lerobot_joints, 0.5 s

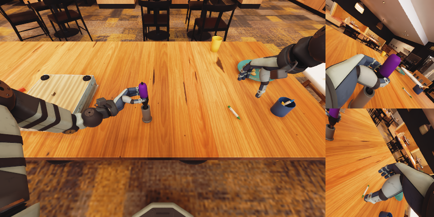R joints 158 55 53 110 67 -19 -50, 471 -270 261, 0 -1 -100, 96 26 -1, 70, tips 13 -2 104, 18 80 105, 3 80 105, -11 81 102. L joints 119 27 4 107 -70 14 7, 532 75 154, 3 -100 -5, -100 -3 -2, 26, tips 13 -20 104, 17 -58 105, 3 -58 105, -11 -59 102. Torso joints 588. Base. Head 0 50. Camera 131 0 557, 64 0 -77, 0 -100 0
{"right_j1.pos": 158.1, "right_j2.pos": 55.1, "right_j3.pos": 52.7, "right_j4.pos": 109.7, "right_j5.pos": 67.5, "right_j6.pos": -18.8, "right_j7.pos": -50.1, "right_grip.pos": 86, "right_thumb_x.pos": 13.0, "right_thumb_y.pos": -1.9, "right_thumb_z.pos": 104.4, "right_index_x.pos": 17.9, "right_index_y.pos": 80.4, "right_index_z.pos": 105.2, "right_middle_x.pos": 3.0, "right_middle_y.pos": 80.1, "right_middle_z.pos": 105.0, "right_ring_x.pos": -10.7, "right_ring_y.pos": 81.1, "right_ring_z.pos": 102.0, "left_j1.pos": 118.8, "left_j2.pos": 26.6, "left_j3.pos": 3.7, "left_j4.pos": 107.4, "left_j5.pos": -69.8, "left_j6.pos": 13.6, "left_j7.pos": 6.8, "left_grip.pos": 32, "left_thumb_x.pos": 12.7, "left_thumb_y.pos": -19.7, "left_thumb_z.pos": 104.4, "left_index_x.pos": 17.3, "left_index_y.pos": -58.2, "left_index_z.pos": 104.9, "left_middle_x.pos": 3.3, "left_middle_y.pos": -58.4, "left_middle_z.pos": 104.8, "left_ring_x.pos": -10.7, "left_ring_y.pos": -59.3, "left_ring_z.pos": 101.7, "t1.pos": 587.8, "forward.pos": 0.0, "left.pos": 0.0, "turn_left.pos": 0.0, "pan.pos": 0.0, "tilt.pos": 49.9}

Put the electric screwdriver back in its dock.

{"right_j1.pos": 158.0, "right_j2.pos": 55.3, "right_j3.pos": 52.7, "right_j4.pos": 109.9, "right_j5.pos": 67.4, "right_j6.pos": -18.7, "right_j7.pos": -50.0, "right_grip.pos": 87, "right_thumb_x.pos": 12.8, "right_thumb_y.pos": -1.4, "right_thumb_z.pos": 104.3, "right_index_x.pos": 17.9, "right_index_y.pos": 80.5, "right_index_z.pos": 105.1, "right_middle_x.pos": 3.4, "right_middle_y.pos": 80.0, "right_middle_z.pos": 105.7, "right_ring_x.pos": -10.4, "right_ring_y.pos": 80.3, "right_ring_z.pos": 102.3, "left_j1.pos": 112.7, "left_j2.pos": 28.9, "left_j3.pos": 7.7, "left_j4.pos": 104.8, "left_j5.pos": -68.7, "left_j6.pos": 12.2, "left_j7.pos": 3.5, "left_grip.pos": 14, "left_thumb_x.pos": 14.9, "left_thumb_y.pos": -38.8, "left_thumb_z.pos": 99.3, "left_index_x.pos": 17.1, "left_index_y.pos": -48.3, "left_index_z.pos": 102.2, "left_middle_x.pos": 4.0, "left_middle_y.pos": -51.7, "left_middle_z.pos": 102.1, "left_ring_x.pos": -10.5, "left_ring_y.pos": -57.3, "left_ring_z.pos": 101.3, "t1.pos": 589.1, "forward.pos": 0.0, "left.pos": 0.0, "turn_left.pos": 0.0, "pan.pos": 0.0, "tilt.pos": 50.0}
